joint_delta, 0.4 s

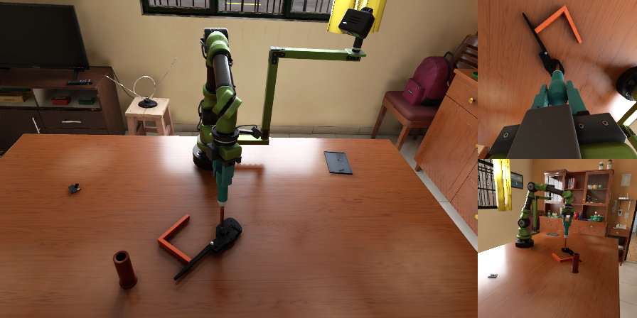R joints -8 11 -2 95 -27 87 41, 395 36 239, 2 -4 -100, -87 -50 0, 37. Camera 1037 26 797, -79 7 -61, 4 100 5

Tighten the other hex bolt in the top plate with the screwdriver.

R500502500506504491504490
